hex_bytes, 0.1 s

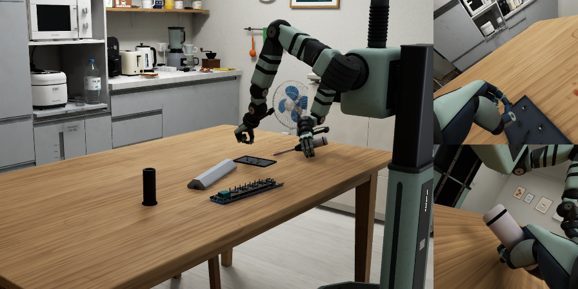R 393 545 2181, 16 81 -56, -37 -48 -80, 0, tips 13 41 100, 18 43 103, 4 30 98, -9 37 99. L 127 500 2160, 22 95 23, 78 -3 -62, 0, tips 15 -33 90, 16 -44 91, 6 -38 53, -9 -36 47. Base. Camera 1326, 0 23 97, 100 -1 0

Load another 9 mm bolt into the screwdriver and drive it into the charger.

800800800800800800FFF80080080080080080080080080080080080085A7FE8487B581D8D8FED800800800800800800800800800800800800800800800
